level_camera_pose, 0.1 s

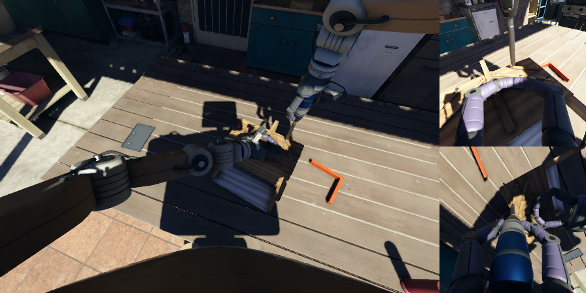R 241 408 403, -1 100 1, -87 0 -50, 23, tips 0 -21 145, 0 19 145. L 190 508 371, 80 38 46, 50 0 -87, 0, tips 0 6 130, 0 -5 130. Base. Head 0 55. Camera 685, 0 82 57, 100 0 0
R560602351499600501413500450023t500500500i500500500 L548627343580538546550500413000t500500500i500500500 B500500500 E500500

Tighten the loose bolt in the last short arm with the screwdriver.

R560602351499600501413500450008t500521491i500470486 Lt500498498i500505497
